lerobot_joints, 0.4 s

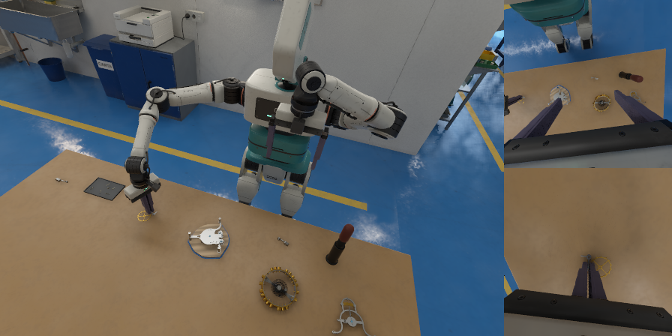R joints 87 58 -110 75 -85 68 -51, 503 -431 15, 0 0 -100, 92 -38 0, 4. L joints 120 22 -79 79 -64 115 -114, 428 102 430, 0 0 -100, 0 100 0, 128. Torso joints 335. Base. Camera 1060 144 954, -71 -18 -68, -31 95 7
{"right_j1.pos": 87.3, "right_j2.pos": 57.8, "right_j3.pos": -110.2, "right_j4.pos": 75.3, "right_j5.pos": -85.5, "right_j6.pos": 67.9, "right_j7.pos": -50.7, "right_grip.pos": 3, "left_j1.pos": 120.3, "left_j2.pos": 21.9, "left_j3.pos": -79.2, "left_j4.pos": 79.1, "left_j5.pos": -64.2, "left_j6.pos": 115.3, "left_j7.pos": -114.1, "left_grip.pos": 100, "t1.pos": 335.2, "forward.pos": 0.0, "left.pos": 0.0, "turn_left.pos": 0.0}

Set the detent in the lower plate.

{"right_j1.pos": 88.0, "right_j2.pos": 58.2, "right_j3.pos": -110.0, "right_j4.pos": 76.0, "right_j5.pos": -85.5, "right_j6.pos": 68.7, "right_j7.pos": -50.5, "right_grip.pos": 4, "left_j1.pos": 120.3, "left_j2.pos": 21.9, "left_j3.pos": -79.2, "left_j4.pos": 79.2, "left_j5.pos": -64.1, "left_j6.pos": 115.4, "left_j7.pos": -114.0, "left_grip.pos": 100, "t1.pos": 335.1, "forward.pos": 0.0, "left.pos": 0.0, "turn_left.pos": 0.0}
